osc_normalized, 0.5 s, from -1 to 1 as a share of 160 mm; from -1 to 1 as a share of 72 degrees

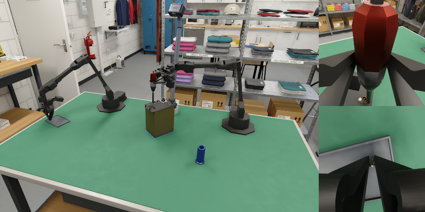R 376 -761 778, -2 1 -100, -47 -88 0, 6. L 254 -54 1082, 81 -51 -29, -52 -85 2, 33. Camera 1341 318 1507, -85 -26 -45, -29 96 0

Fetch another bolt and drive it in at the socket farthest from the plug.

[-0.001, -0.004, -0.005, -0.002, -0.001, 0.000, 0.63, 0.000, 0.000, 0.000, 0.000, 0.000, 0.000, 0.32]
